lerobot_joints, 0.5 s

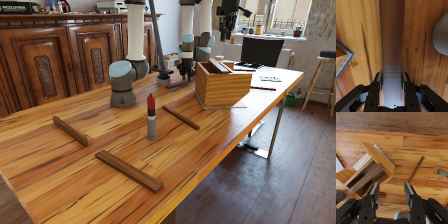R joints 12 4 80 82 87 8, 526 -171 382, -5 5 -100, 6 -100 -5, 55. L joints 54 -4 144 141 90 -40, 146 77 49, 2 -2 -100, -100 7 -2, 36. Camera 989 -1130 489, -58 69 -43, 77 64 1
{"right_j1.pos": 11.9, "right_j2.pos": 4.0, "right_j3.pos": 80.2, "right_j4.pos": 81.6, "right_j5.pos": 86.8, "right_j6.pos": 8.1, "right_grip.pos": 65, "left_j1.pos": 53.9, "left_j2.pos": -4.2, "left_j3.pos": 144.0, "left_j4.pos": 141.1, "left_j5.pos": 90.3, "left_j6.pos": -40.0, "left_grip.pos": 42}

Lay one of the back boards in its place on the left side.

{"right_j1.pos": 8.8, "right_j2.pos": 7.9, "right_j3.pos": 72.9, "right_j4.pos": 66.4, "right_j5.pos": 77.1, "right_j6.pos": -9.1, "right_grip.pos": 65, "left_j1.pos": 55.4, "left_j2.pos": -19.1, "left_j3.pos": 141.5, "left_j4.pos": 136.1, "left_j5.pos": 96.0, "left_j6.pos": -46.9, "left_grip.pos": 31}
